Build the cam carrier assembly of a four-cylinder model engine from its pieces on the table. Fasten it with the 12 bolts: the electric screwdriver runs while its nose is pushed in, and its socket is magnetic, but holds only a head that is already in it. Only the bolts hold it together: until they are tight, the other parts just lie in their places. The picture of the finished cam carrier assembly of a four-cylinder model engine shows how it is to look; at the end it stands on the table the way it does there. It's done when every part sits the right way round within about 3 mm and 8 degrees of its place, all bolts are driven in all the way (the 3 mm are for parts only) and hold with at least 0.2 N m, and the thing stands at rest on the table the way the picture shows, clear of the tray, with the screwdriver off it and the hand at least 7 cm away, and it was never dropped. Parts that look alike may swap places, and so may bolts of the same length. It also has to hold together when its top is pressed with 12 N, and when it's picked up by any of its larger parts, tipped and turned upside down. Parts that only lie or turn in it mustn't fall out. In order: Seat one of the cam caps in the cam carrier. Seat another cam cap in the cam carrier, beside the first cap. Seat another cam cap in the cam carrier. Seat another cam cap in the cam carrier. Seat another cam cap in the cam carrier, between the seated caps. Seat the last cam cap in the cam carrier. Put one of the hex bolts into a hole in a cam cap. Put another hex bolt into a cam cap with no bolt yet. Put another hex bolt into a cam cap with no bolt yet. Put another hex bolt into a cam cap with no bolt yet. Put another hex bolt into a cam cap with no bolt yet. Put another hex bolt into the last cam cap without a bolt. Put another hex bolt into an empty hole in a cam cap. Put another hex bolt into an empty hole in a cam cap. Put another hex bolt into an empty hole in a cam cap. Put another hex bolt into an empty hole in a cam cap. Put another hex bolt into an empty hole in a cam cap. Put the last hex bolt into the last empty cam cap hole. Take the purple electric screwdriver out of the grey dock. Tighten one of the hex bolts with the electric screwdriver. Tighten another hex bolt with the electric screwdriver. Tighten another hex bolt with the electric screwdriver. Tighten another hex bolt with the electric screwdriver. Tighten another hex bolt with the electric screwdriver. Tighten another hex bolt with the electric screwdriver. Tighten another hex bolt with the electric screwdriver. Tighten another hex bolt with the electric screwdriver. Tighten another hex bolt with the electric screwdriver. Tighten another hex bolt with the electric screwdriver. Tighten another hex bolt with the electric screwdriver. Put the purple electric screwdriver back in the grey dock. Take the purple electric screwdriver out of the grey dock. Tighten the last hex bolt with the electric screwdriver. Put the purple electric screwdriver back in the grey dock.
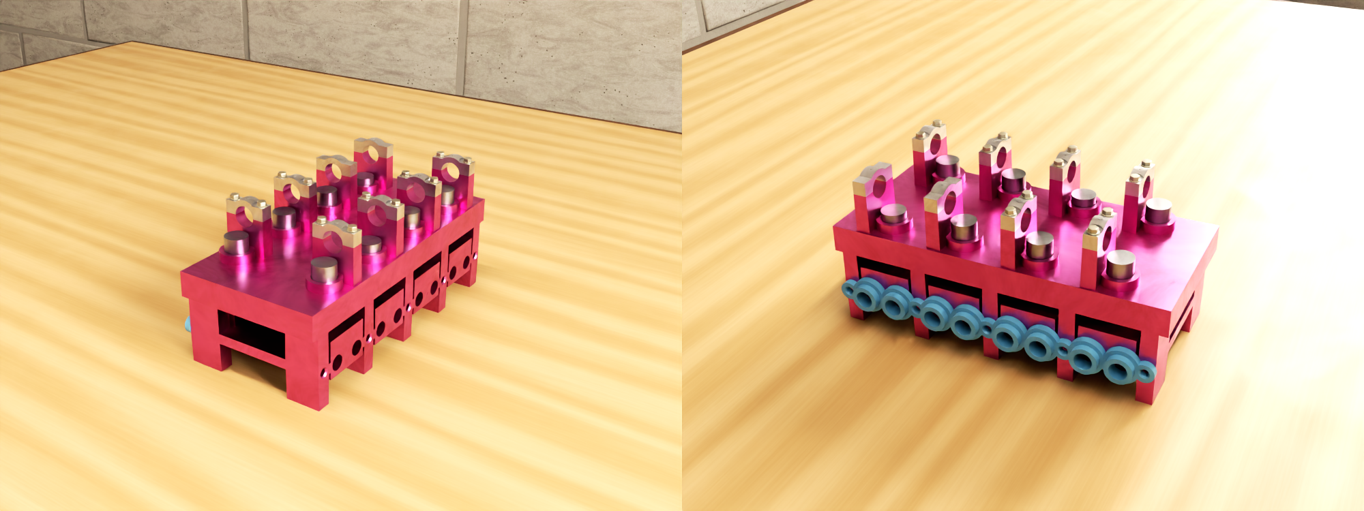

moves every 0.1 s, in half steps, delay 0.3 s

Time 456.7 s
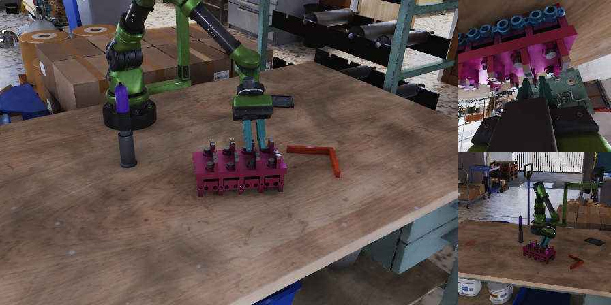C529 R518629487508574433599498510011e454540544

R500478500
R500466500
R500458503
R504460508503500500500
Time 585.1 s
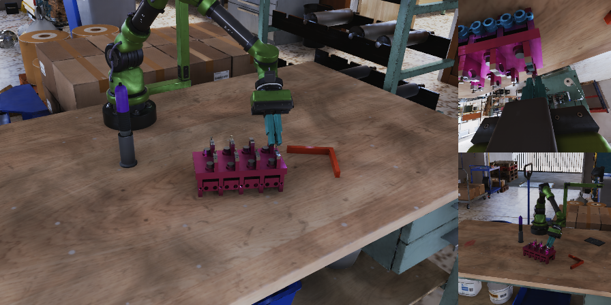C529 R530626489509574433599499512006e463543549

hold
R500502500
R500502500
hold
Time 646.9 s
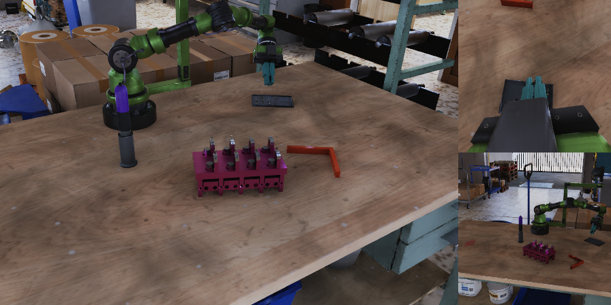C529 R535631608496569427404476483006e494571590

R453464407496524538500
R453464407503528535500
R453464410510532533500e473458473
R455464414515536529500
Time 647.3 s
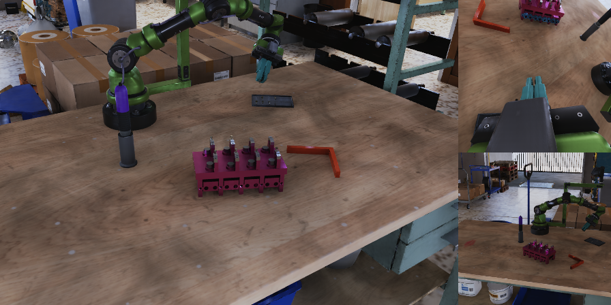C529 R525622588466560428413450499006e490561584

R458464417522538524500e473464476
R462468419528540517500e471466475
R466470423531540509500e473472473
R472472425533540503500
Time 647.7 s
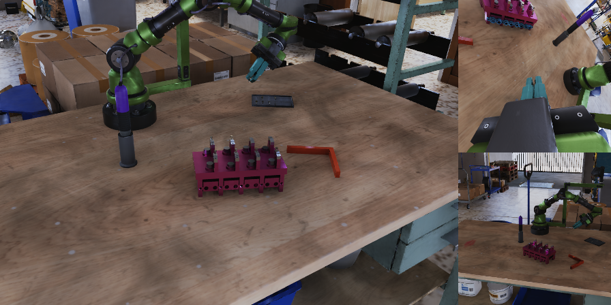C529 R517615572440558445426434512006e484553577

R477474429536540496500
R487478429535538487500
R494484429533534480500
R501488427530532475500
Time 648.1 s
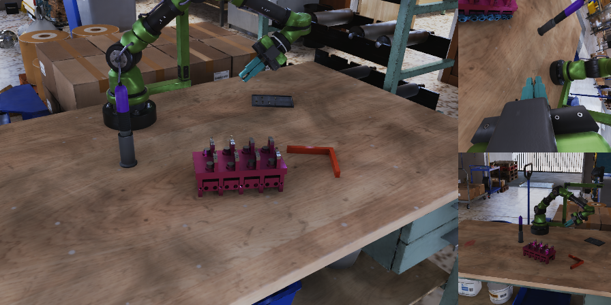C529 R511609556427566482432429515006e478548568

R507490427529532469500
R512494423524530466500
R517496420520530462500
R524498417516530460500
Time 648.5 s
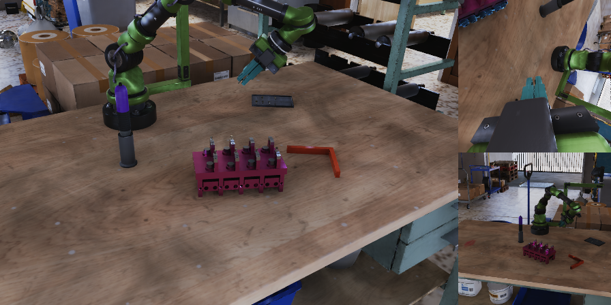C529 R511606540441579517423438517006e472547553

R529500414513530457500
R531502412509530456500
R533504412509532456500
R536506411506532457500
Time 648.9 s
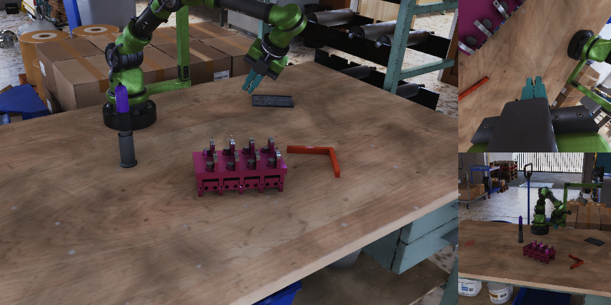C529 R516605522472588538413460529006e466550541

R537508410505534458500
R536514411506536459500
R535524410506536459500
R530534417506534464500
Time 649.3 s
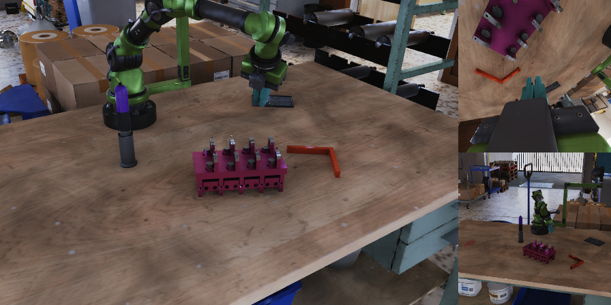C529 R523606502511588545414486549006e460556530

R523540429506530469500
R517546450507522478500
R511550470504514485500
R505544487501508493500
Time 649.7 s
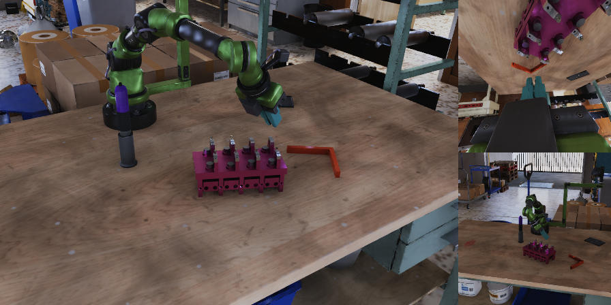C529 R529612485545578543427504569006e454564520

R501534496
R501526498
R500518500
R500512500
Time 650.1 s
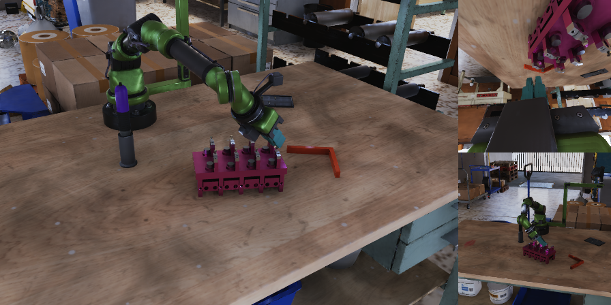C529 R531621480554574541433508574006e452568517

R498508499
R500506500
R502506501
hold
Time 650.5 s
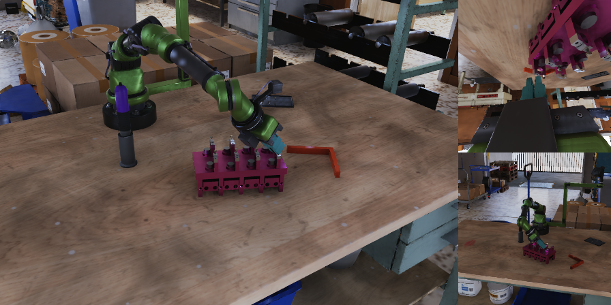C529 R531624480553574541433508574006e452569517

hold
hold
hold
hold
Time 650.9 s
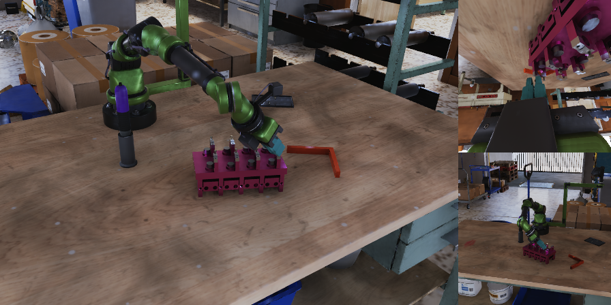C529 R531625480553574541433508574006e453569517

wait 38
R498500499
R496504499
R496506499
R498506499
hold
R500504500
R500504500
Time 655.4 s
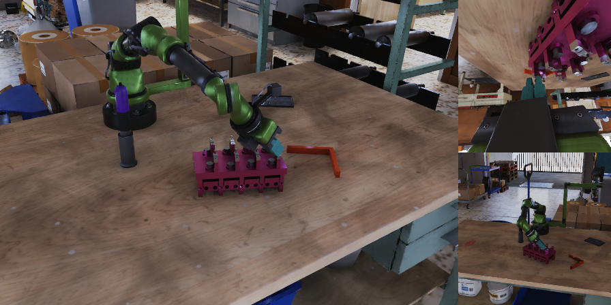C529 R530626480553574541433508574006e452570517

hold
R500502500
hold
R499502502
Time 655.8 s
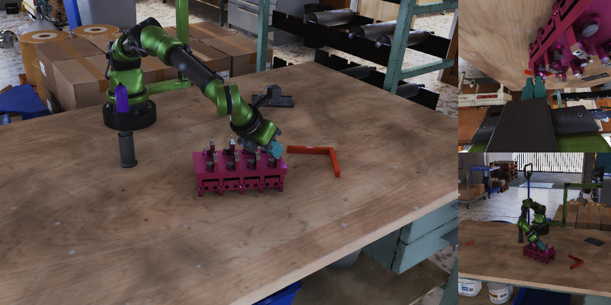C529 R530627480553574541433508574006e452570516

hold
R500502500
hold
hold
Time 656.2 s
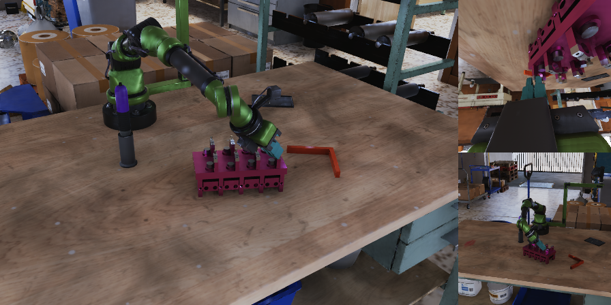C529 R530627480553574541433508574006e452570516

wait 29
R500504500
R502506501
R502508501
R500506500
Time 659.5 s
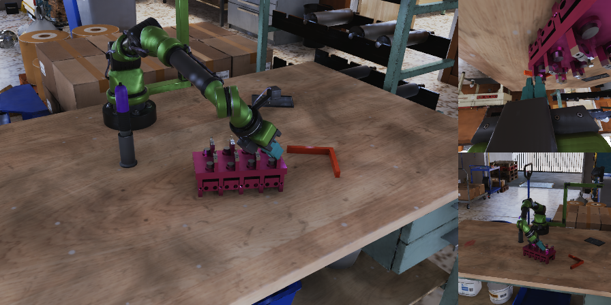C529 R530627480553574541433508574006e452570516

R500506500
hold
R500502500
hold
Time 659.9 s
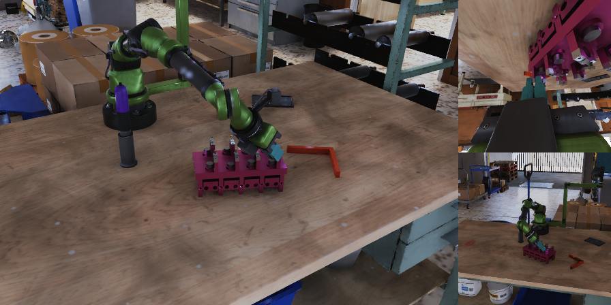C529 R530629480553574541433508574006e452570516

hold
hold
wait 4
R500502500
hold
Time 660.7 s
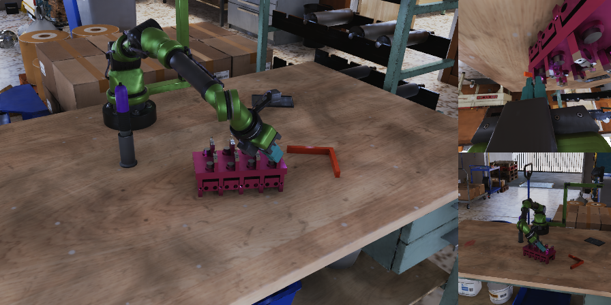C529 R530629480553574541433508574006e452571516

hold
hold
hold
hold
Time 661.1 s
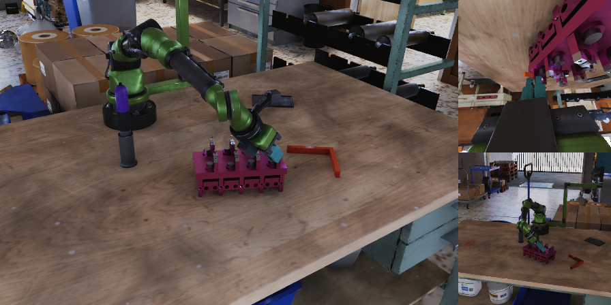C529 R530630480553574541433508574006e452571516

hold
hold
hold
hold
hold
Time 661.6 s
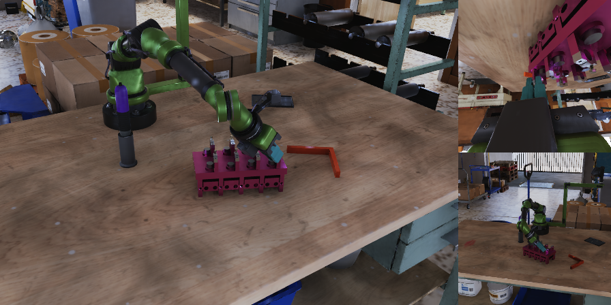C529 R530630480553574541433508574006e452571516

hold
hold
hold
hold
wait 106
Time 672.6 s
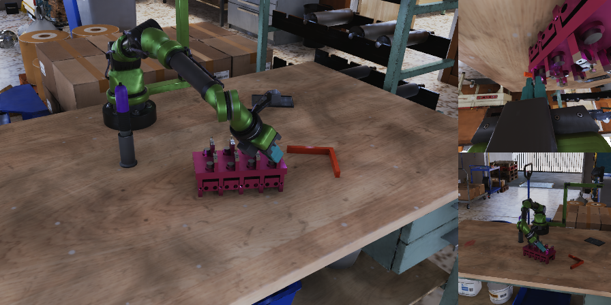C529 R530630480553574541433508574006e452571516

hold
hold
hold
hold
R500500500500500500514
R500500500500500500505
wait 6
R500494500
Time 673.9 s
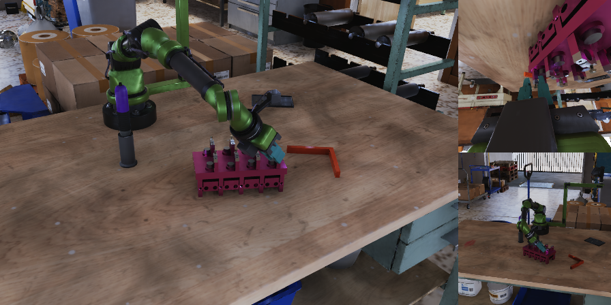C529 R530630480553574541433508574011e452571516

R500482500
R500468500
R500454500
R498444503502500501500
R489438511506498505500
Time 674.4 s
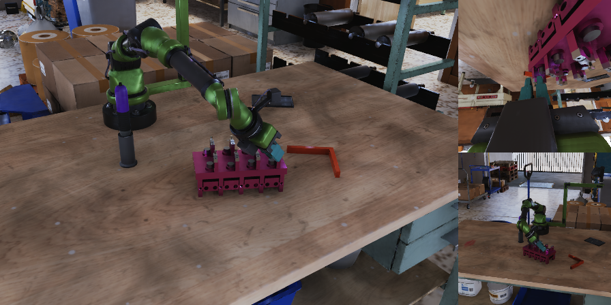C529 R530627480553574541433508574011e452569517

R478434526511496509500
R463432544516494515500
R452434561518492522500
R447440575522488527500e486454525
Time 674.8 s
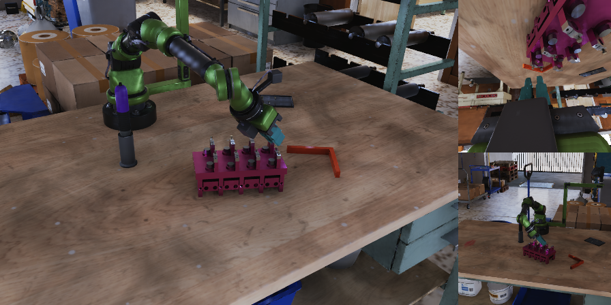C529 R528614482551574543432504573011e452565519

R445448587523486533500
R443460593520484536500
R445472599518482539500
R447482603514480544500
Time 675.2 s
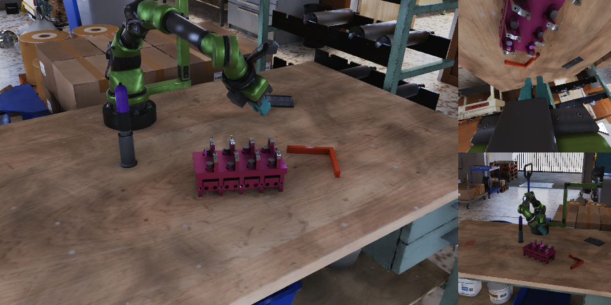C529 R518601496535575557429482568011e449555525

R450490603509478547500
R451498601503474548500
R455506597499472547500
R459510588493468545500
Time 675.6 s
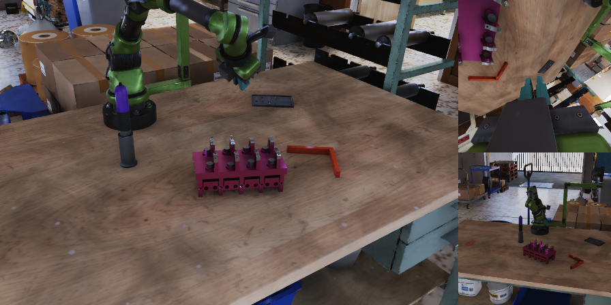C529 R507595517505574567431454555011e449545534

R465514577487466543500e519488530
R468518567482464539500
R473520557480462535500
R479518550478460531500
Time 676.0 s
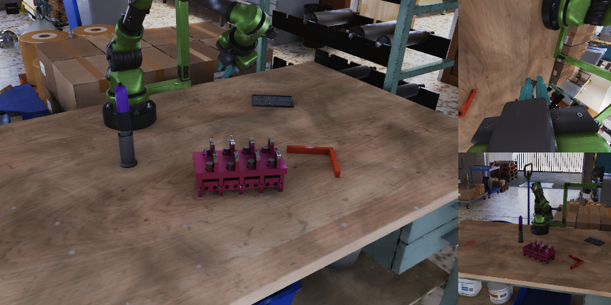C529 R497596537466571561440433544011e453540543

R485518542475460526500
R491520534473458522500
R498520529472458519500
R506520525471456515500
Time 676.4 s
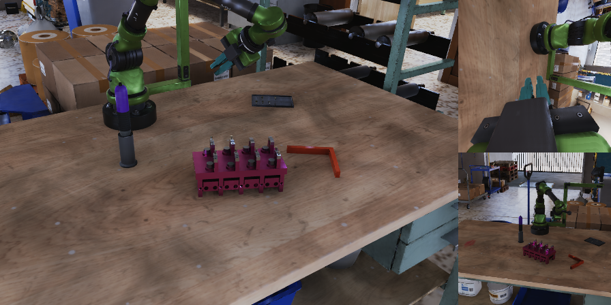C529 R492600549434567535446426539011e459540550

R514518524471456511500
R523518526472456506500e533506551
R532520527473454502500
R538522530471452498500
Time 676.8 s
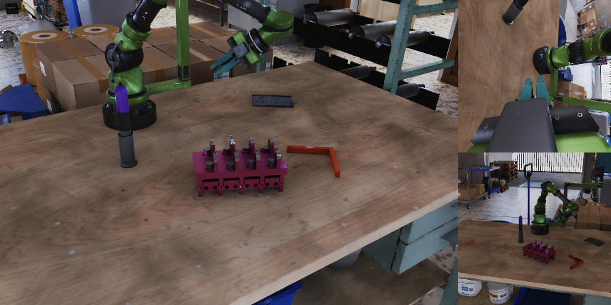C529 R492605555420561497443427537011e467541559

R546522536474452495500
R552524543475454490500
R559526551478454486500
R563530562482454481500
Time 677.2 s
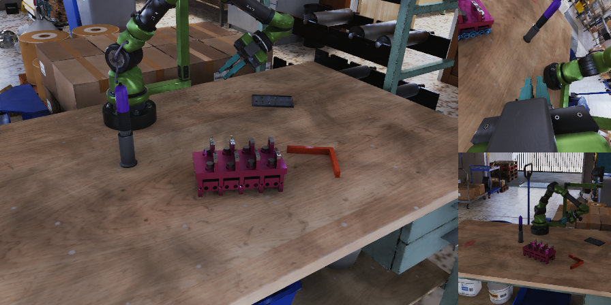C529 R499609561428555458432434530011e474543570

R563532572486458476500
R561534581491462473500e530532533
R558536586498466470500
R552538589503472470500
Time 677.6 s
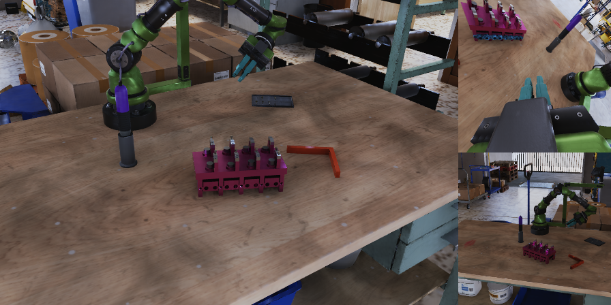C529 R514616575458553426415448511011e480548581

R547542593507480468500
R543546592513486467500e530544521
R538554588519492466500
R534564583523502467500
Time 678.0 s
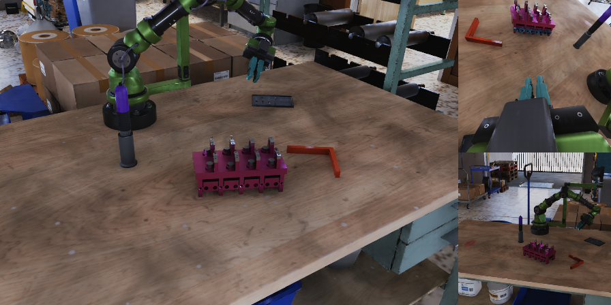C529 R524623592485558420406466493011e486556589

R527568569524508473500
R519564548520508480500e527554498
R513556528514508488500
R507544513509506495500
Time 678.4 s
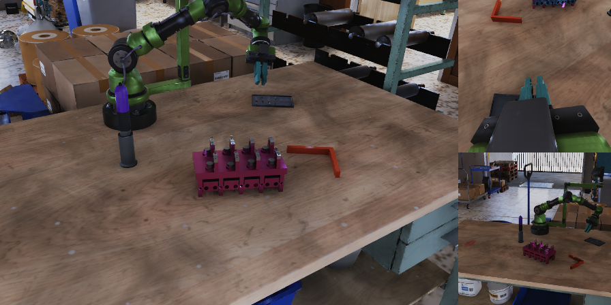C529 R532637613503571430401493488011e492567592

R503532505505502497500
R500524500
R500516500
hold
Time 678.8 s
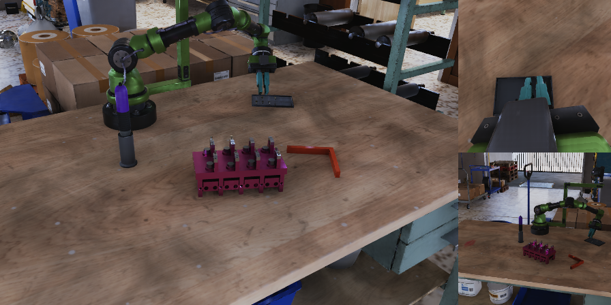C529 R534646617505576435400500492011e496575592

hold
hold
hold
hold
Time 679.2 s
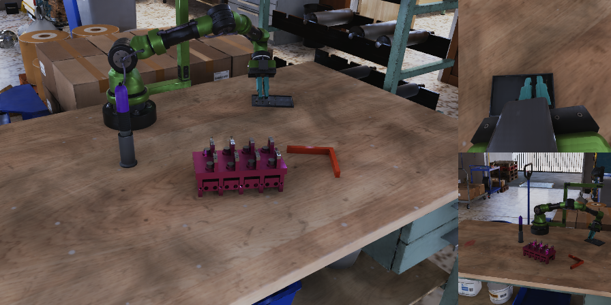C529 R534649617505576436400500492011e496576592

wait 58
R500502500500504500500
R498502499500508500500
R498502499500512500500
R500502500500512500500
R500504500500510500500
R500504500500508500500
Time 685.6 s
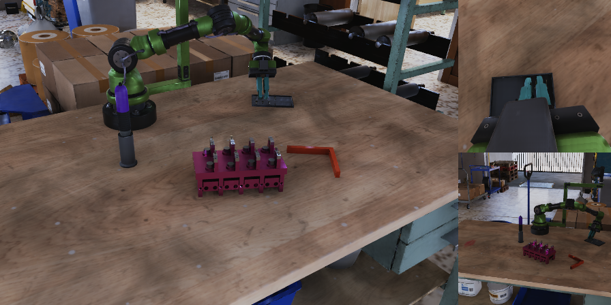C529 R534649617502576435400500497011e496577592

R500504500500506500500
R500506500500504500500
R500508500
R500506500
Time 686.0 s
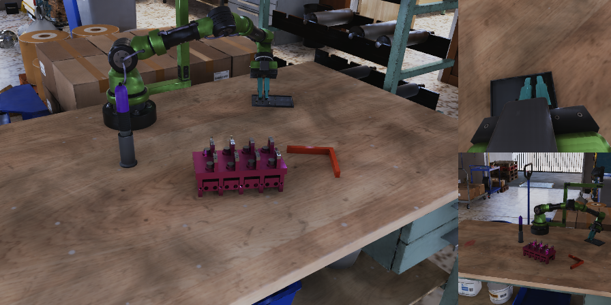C529 R534650617498576435400500504011e496578593

R500504500
hold
R500502500
hold
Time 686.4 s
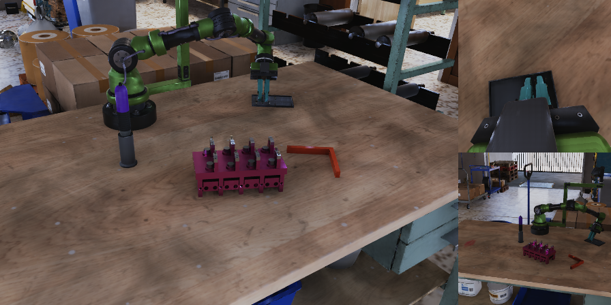C529 R534652617497576435400500505011e497579593

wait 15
R500502500500502500489
hold
R500500500500500500500
hold
hold
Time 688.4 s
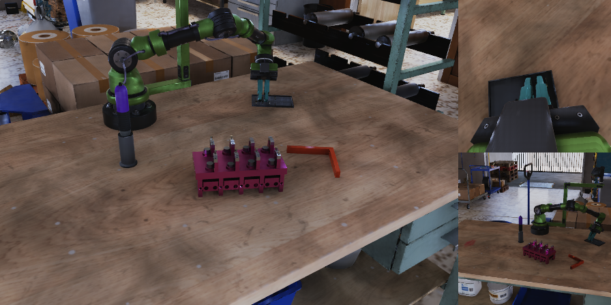C529 R534652617497576435400500505011e497579594

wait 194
R500498500
R500488500
R498474499
R495458496499500502500
